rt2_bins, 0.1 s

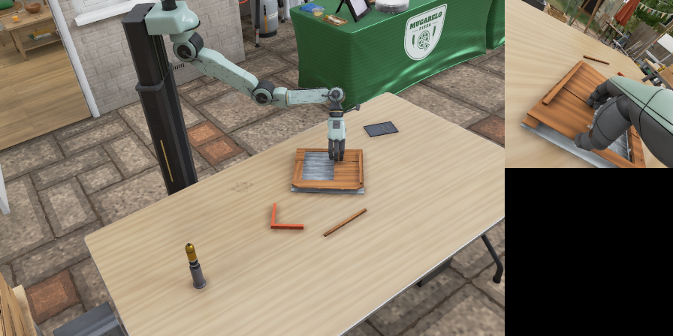R 766 -210 53, 1 -2 -100, -6 -100 2, 70, tips 20 13 149, 27 101 150, 5 102 150, -16 102 146. Base. Camera 675 -1887 1331, -15 76 -63, 99 11 -10

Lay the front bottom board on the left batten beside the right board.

0 128 128 128 128 128 128 85 128 127 128 128 128 128 128 128 128 128 128 128 128 128 128
